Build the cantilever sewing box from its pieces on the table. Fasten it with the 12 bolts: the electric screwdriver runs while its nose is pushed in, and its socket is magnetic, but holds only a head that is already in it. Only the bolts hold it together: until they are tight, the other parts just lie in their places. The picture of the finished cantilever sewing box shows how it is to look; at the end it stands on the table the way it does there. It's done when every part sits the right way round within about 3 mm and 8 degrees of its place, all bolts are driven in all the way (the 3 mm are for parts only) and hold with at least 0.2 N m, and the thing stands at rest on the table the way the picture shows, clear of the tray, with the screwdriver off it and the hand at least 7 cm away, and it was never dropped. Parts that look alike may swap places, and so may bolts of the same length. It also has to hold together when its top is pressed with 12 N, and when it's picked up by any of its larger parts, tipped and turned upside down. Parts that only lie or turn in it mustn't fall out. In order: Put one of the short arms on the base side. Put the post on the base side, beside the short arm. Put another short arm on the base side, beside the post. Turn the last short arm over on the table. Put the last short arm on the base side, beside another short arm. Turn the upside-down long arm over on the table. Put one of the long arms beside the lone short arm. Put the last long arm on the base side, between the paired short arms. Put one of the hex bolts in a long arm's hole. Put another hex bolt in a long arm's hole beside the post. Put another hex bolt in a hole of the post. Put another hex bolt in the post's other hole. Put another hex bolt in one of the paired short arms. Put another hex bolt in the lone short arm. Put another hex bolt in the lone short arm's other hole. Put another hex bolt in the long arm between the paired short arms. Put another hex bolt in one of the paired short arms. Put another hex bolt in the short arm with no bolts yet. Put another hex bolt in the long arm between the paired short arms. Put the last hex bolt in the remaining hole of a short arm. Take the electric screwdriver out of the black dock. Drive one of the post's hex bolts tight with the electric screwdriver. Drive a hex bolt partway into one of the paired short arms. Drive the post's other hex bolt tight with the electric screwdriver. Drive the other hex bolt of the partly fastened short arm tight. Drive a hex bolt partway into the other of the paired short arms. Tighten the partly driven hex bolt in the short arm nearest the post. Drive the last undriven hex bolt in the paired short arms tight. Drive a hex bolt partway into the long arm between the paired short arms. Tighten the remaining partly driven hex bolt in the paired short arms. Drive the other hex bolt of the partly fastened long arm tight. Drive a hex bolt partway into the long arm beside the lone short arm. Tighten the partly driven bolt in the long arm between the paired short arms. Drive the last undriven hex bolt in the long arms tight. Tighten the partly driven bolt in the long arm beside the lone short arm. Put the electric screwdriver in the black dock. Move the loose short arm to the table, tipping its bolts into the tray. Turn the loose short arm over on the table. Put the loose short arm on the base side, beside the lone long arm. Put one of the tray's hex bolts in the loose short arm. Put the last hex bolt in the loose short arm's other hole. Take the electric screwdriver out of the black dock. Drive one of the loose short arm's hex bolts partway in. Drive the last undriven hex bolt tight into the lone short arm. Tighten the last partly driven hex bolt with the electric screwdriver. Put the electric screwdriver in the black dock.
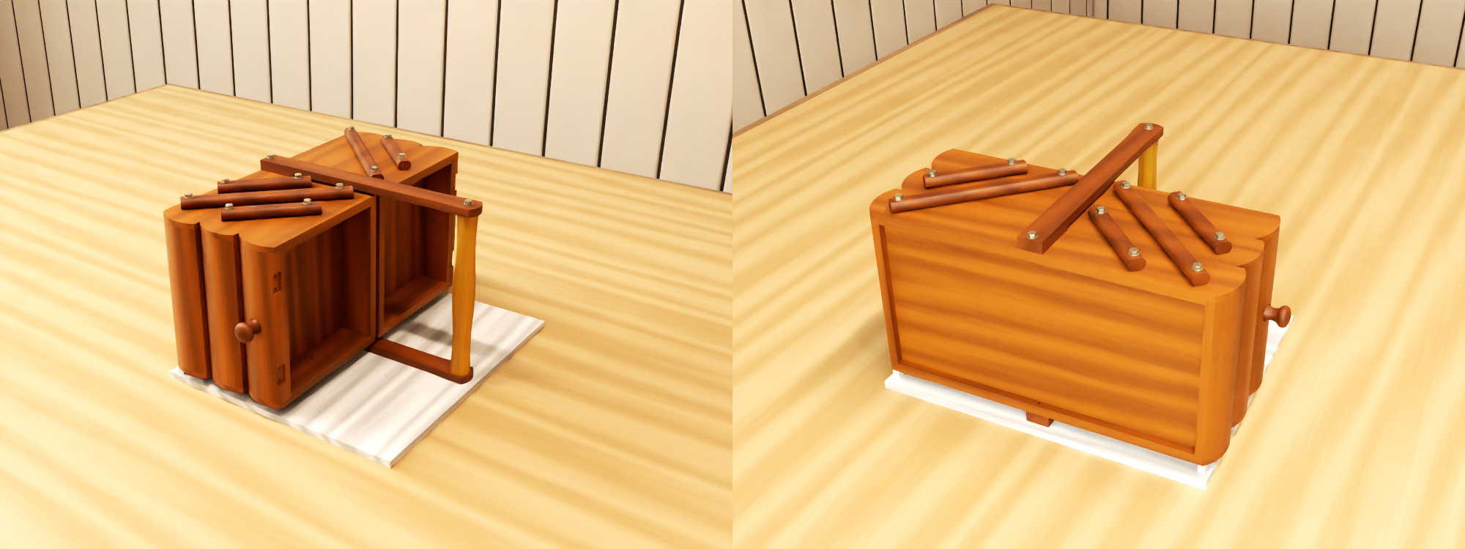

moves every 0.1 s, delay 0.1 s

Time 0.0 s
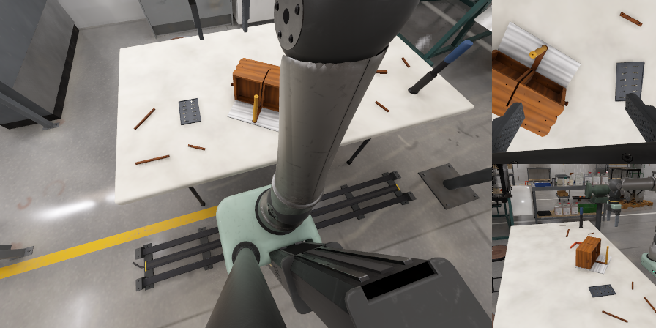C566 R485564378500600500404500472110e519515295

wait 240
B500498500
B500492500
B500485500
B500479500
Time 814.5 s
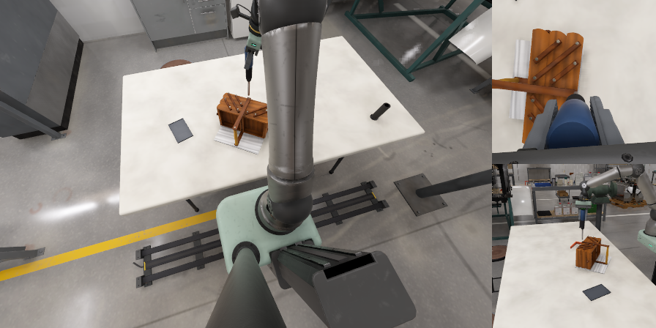C566 R500614418474596502507500600034e517532331

R492498501500479500500
R491498501500479501500
R491499501500480500500
R491499501500480500500
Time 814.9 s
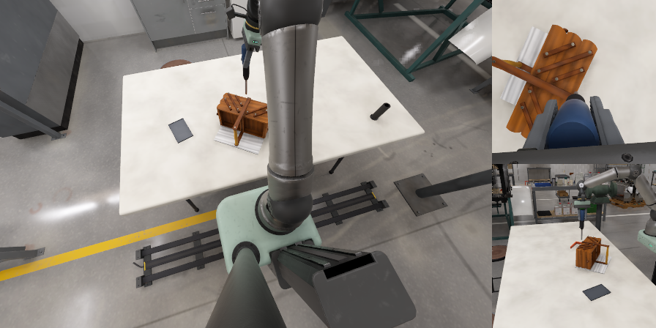C566 R497614418474596493475500597034e517536335

R490500501500479500500
R491500502500479500500
R491500502500479500500
R492499501500479500500
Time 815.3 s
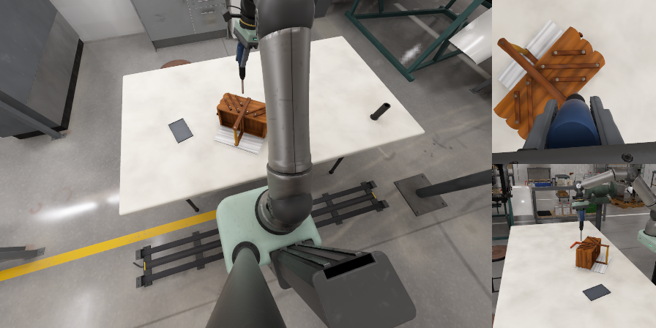C566 R493614419478596485446501584034e516540340

R493500501500480500500
R495500501500482500500
R496500501500484500500
R497500500500486501500
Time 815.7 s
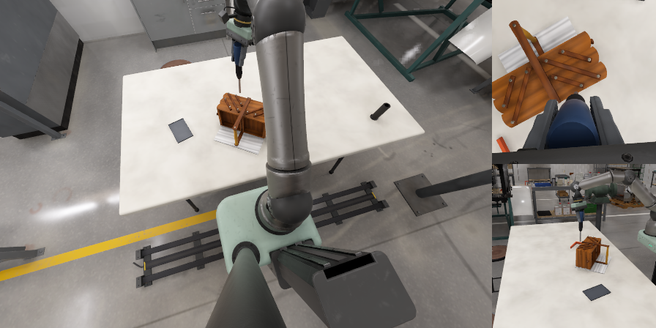C566 R490614419483596479423501564034e515544343

R498501500500489500500
R499500500500491500500
R498500500500492500500
R500500500500493500500
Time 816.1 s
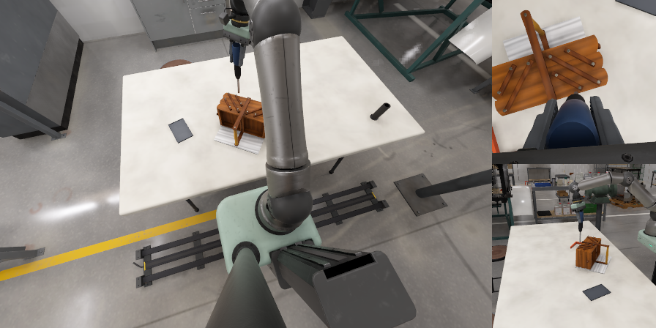C566 R489614419486596477414500551034e514546345

R500500500500495500500
R500499501500496500500
R500499500500497500500
R500500500500497500500
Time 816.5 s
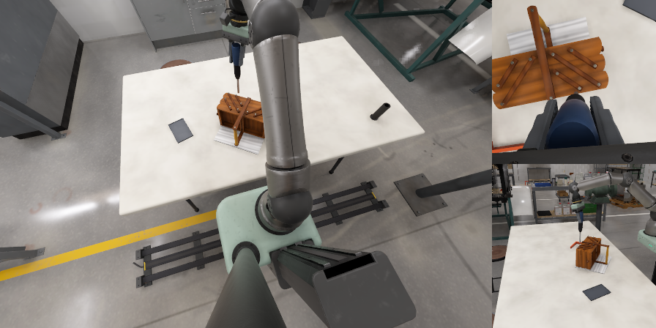C566 R489614420488596476410500544034e514547346

hold
R500499500500498500500
R500499500500498500500
R500499500500498500500
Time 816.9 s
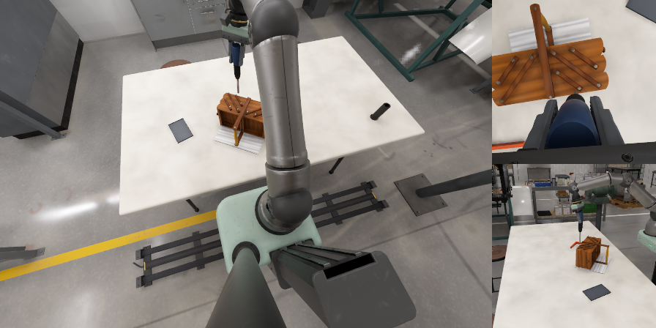C566 R489615420489596475409500541034e514547346

R500500500500498500500
hold
R500500500
R500500500
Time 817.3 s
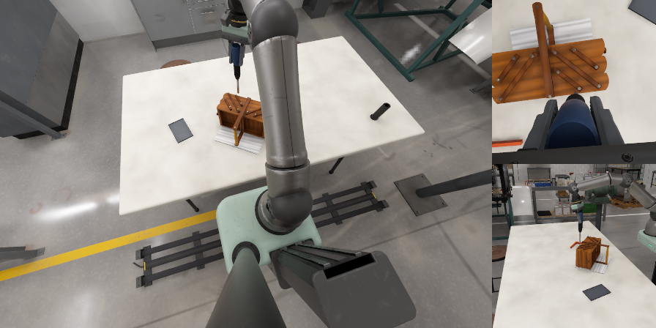C566 R489615420490596475408500539034e513548346

hold
hold
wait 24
R498499499
R496499498
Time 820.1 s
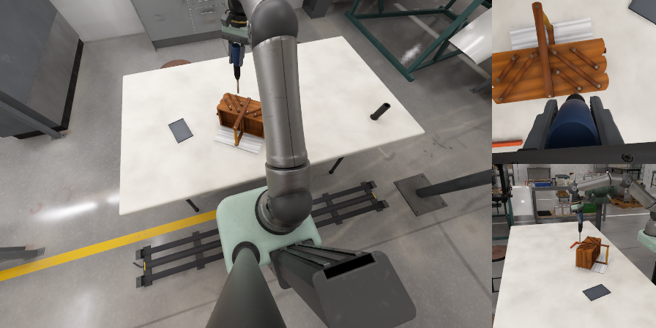C566 R489615420490596475408500539034e513548346

R495499497
R496500497
R497500498
R497499499
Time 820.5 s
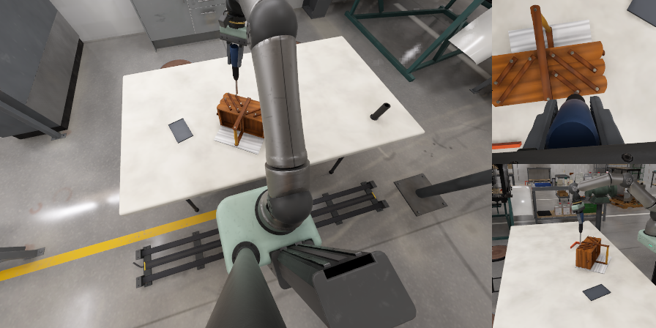C566 R487616418490596475408500539034e513547345

R498499499
R499499499
hold
hold
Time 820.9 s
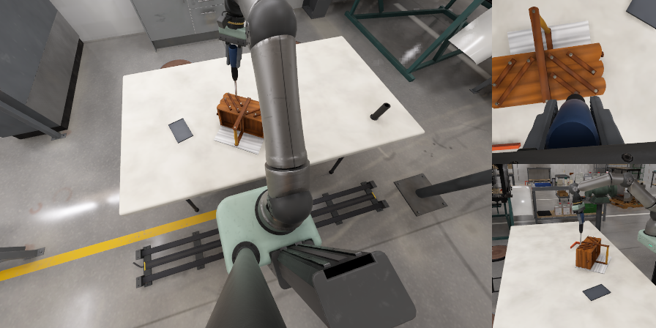C566 R486616418490596475408500539034e512547345

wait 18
R500499501
hold
hold
hold
hold
hold
hold
hold
hold
hold
hold
hold
hold
hold
hold
hold
R501501500
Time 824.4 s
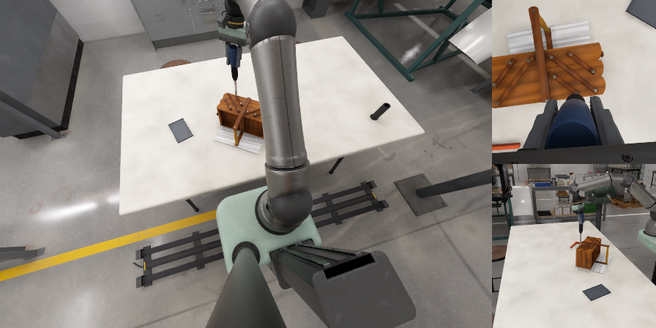C566 R486616418490596475408500539034e512547345

R501503500
R500503500e500504499
hold
hold
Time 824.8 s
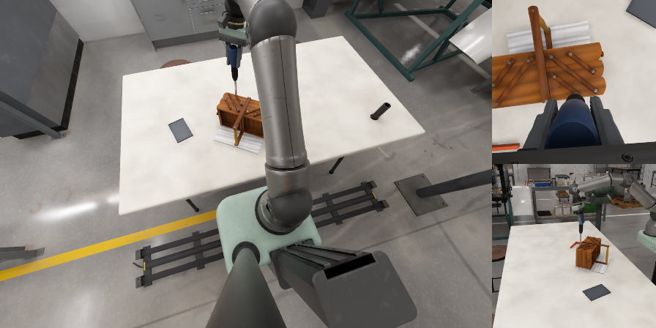C566 R486615418490596475408500539034e512547345

hold
hold
hold
hold
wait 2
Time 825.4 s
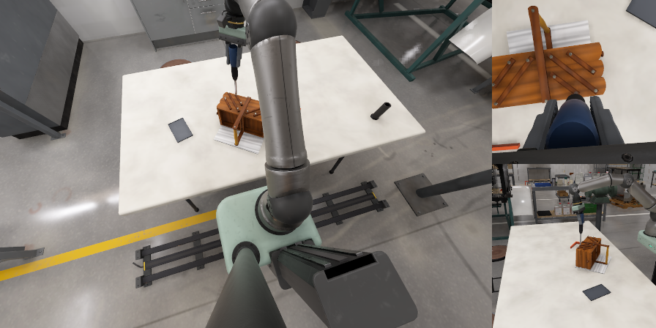C566 R486615418490596475408500539034e512547345

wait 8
R500499500
R500494500
R501488500500499500500
R503487500500496500500
